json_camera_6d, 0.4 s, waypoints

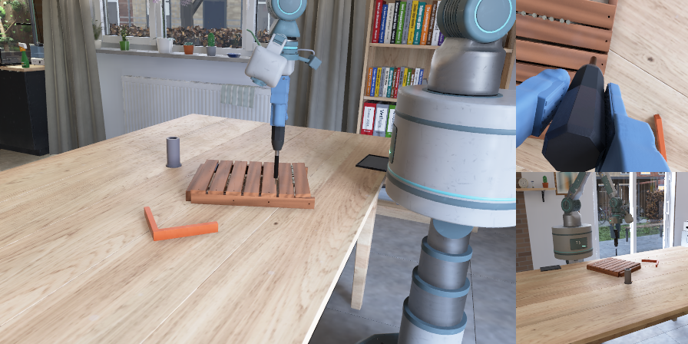R 45 -116 971, -5 95 32, -16 31 -94, 29. Base. Camera 405, 3 -95 -32
{"arm": {"position": [0.045, -0.116, 0.971], "rotation": [0.986, 0.097, -0.132, -0.156, 0.306, -0.939], "gripper": 0.029}, "base": [0.000, 0.000, 0.000]}

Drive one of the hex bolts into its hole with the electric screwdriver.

{"arm": {"position": [0.026, -0.109, 0.959], "rotation": [0.986, 0.102, -0.131, -0.157, 0.304, -0.940], "gripper": 0.000}, "base": [0.000, 0.000, 0.000]}
